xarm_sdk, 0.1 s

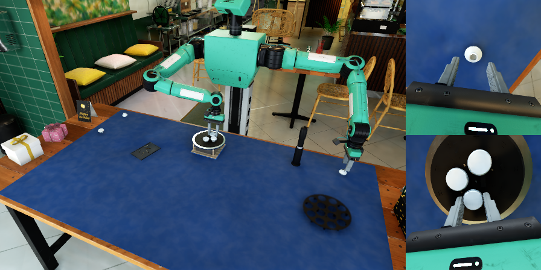R 408 13 88, 20 1 -98, 3 -100 0, 36. L 363 729 53, 0 0 -100, -98 -18 0, 52. Base. Camera 1598 478 915, -76 -34 -55, -40 91 0
right.set_servo_cartesian([407.7, 12.6, 88.3, -179.9, -11.7, 1.6])
right.set_gripper_position(275)
left.set_servo_cartesian([363.3, 728.7, 53.3, -179.9, -0.2, -79.5])
left.set_gripper_position(399)
base.move(0.0, 0.0, 0.0)

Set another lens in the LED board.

right.set_servo_cartesian([407.8, 13.9, 87.5, -180.0, -11.7, 1.1])
right.set_gripper_position(1)
left.set_servo_cartesian([363.4, 728.9, 53.1, -179.9, -0.2, -79.5])
